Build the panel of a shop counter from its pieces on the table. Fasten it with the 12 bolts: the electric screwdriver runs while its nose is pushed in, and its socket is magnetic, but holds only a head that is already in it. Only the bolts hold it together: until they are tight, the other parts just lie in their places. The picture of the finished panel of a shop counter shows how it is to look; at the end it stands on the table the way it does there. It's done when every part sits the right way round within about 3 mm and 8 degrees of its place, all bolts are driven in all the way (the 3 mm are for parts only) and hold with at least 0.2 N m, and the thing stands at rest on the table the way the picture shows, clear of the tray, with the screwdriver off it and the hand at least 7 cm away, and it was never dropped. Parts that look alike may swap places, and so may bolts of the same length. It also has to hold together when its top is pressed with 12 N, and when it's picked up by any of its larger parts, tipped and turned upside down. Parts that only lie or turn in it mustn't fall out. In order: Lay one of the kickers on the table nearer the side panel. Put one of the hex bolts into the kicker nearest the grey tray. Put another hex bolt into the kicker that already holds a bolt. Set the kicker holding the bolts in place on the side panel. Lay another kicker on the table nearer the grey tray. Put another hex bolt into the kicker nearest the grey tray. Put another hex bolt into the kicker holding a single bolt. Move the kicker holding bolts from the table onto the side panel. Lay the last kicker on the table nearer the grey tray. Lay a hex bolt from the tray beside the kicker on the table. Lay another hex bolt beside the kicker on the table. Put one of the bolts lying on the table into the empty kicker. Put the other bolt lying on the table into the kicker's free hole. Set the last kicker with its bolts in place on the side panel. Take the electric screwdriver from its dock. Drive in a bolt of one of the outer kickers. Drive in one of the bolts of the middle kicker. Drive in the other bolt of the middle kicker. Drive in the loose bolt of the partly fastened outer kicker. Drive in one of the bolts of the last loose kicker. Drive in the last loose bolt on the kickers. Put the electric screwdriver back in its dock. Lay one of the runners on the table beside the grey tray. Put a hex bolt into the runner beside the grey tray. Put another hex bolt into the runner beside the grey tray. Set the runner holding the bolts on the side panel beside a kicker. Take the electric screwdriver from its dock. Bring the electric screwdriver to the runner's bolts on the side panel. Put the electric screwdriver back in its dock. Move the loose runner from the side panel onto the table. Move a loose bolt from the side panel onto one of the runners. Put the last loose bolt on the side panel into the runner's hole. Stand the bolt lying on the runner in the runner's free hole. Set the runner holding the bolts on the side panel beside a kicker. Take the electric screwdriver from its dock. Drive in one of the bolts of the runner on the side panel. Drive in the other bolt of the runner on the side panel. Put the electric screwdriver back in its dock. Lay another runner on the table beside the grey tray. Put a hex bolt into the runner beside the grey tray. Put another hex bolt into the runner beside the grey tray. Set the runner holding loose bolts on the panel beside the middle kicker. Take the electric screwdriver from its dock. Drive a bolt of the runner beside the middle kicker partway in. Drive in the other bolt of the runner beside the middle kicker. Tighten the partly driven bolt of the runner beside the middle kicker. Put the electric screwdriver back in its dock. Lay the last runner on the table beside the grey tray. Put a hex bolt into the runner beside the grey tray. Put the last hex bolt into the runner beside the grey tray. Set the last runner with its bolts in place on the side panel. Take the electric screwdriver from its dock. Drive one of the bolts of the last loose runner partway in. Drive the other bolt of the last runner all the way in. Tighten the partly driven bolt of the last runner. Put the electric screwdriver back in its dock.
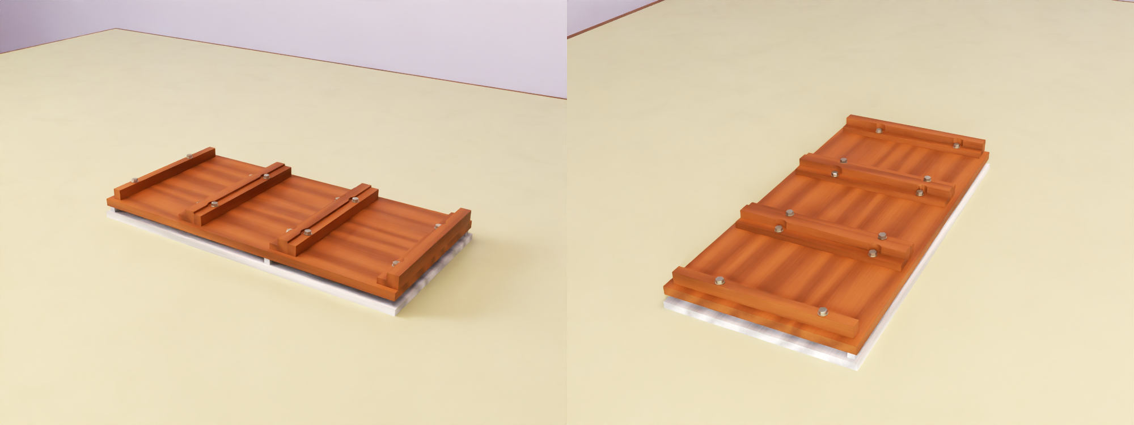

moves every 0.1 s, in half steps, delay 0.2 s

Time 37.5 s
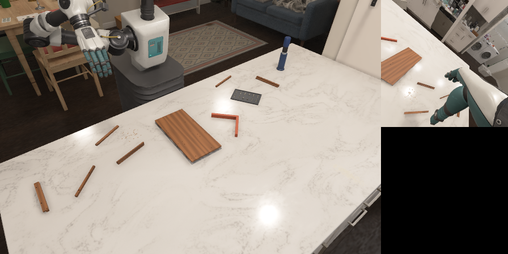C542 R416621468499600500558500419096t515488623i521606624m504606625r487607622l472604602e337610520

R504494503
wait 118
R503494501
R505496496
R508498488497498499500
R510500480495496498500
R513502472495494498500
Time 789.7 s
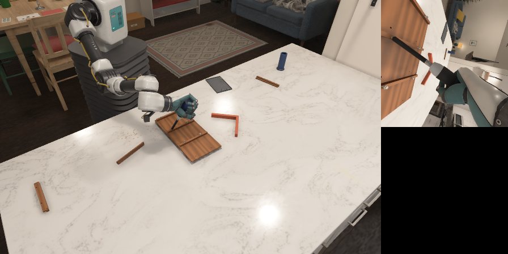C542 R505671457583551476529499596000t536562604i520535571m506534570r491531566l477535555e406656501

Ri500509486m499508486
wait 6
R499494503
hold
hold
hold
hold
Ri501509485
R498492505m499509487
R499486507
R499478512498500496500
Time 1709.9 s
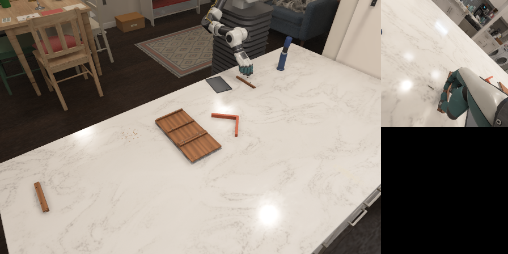C542 R574702586500600499557500418000t518536606i518559608m507543574r490540566l479539560e529661679

R522512514496502497500
R527518516494502496500
R526522514
R521522512496502497500
R512518508
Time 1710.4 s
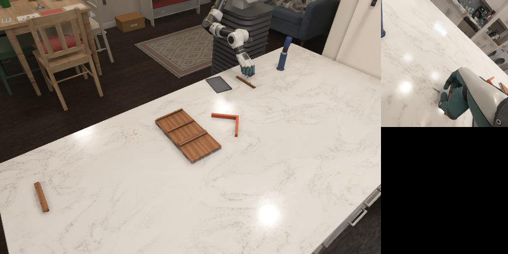C542 R579706589502600497557496418000t518536606i518559608m507543574r490540566l479539560e531666683

R504514505
R499506503
hold
R500498504
Rt500501500i500498500
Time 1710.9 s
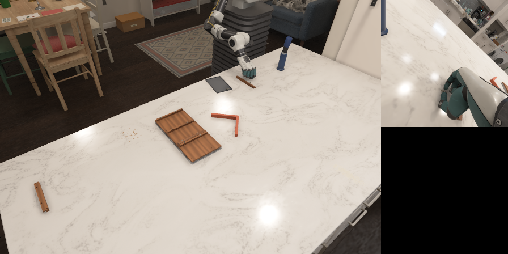C542 R581710589502600496556495417000t518536606i518559608m507543574r490540566l479539560e533668684

Rt500504500i501495500
hold
Rt500503501i501495500
Rt500502501i500496500
Rt500503500i500499500
R501498502t500500499i500499499m500500499
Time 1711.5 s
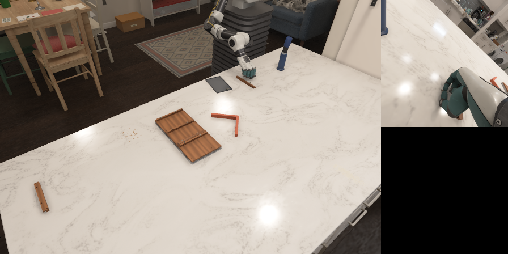C542 R581710590502600496556495417000t518539606i519553608m507543574r490540566l479539560e532668684

Rt500501498i500498498m500500497r500500497l500500497
hold
Rt501502499i501497499m500500497r500500497
Rm500500497r500500497l501501498
Rm500500497l501501498
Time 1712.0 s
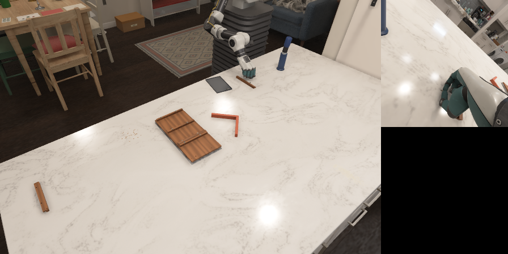C542 R581710589502600496556495417000t517539605i519553607m507543572r490540563l479539557e533668684

Rm500500497r500501497l500501498
Rl500500498
Rm500501498
Rl500500499
hold
Ri500498499
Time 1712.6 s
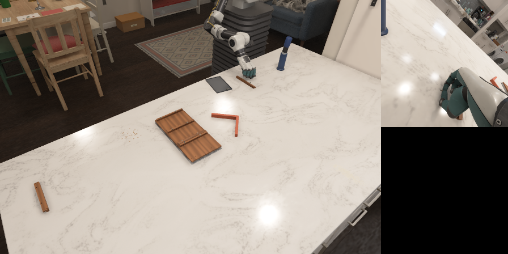C542 R581710589502600496556495417000t518539605i520552607m507544566r490541559l478540554e533668684

R499494503t500501500i500499500m500500501l500500501
R499490503r500500501
R501482502498500501500m500499502r500500502l501500502
R502474499497500504500m500499502l501499502
R500468491494500511500m500500503r500500502
R497464479493498519500t499500500
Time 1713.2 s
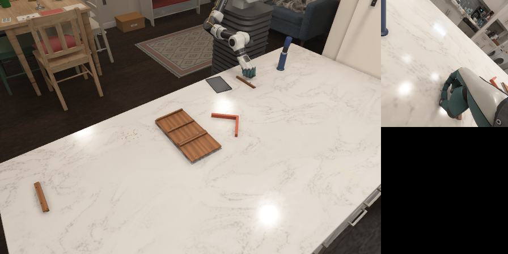C542 R581708589502600496556495417000t518539606i520552608m507544568r490541561l479540555e532667684

R496468469490498527500r500499502l500500501
R496474462487498533500m500500501
R495478456485498538500t501500500i499500500l500500501
R494478454485498538500
R494480459486500535500m500500501
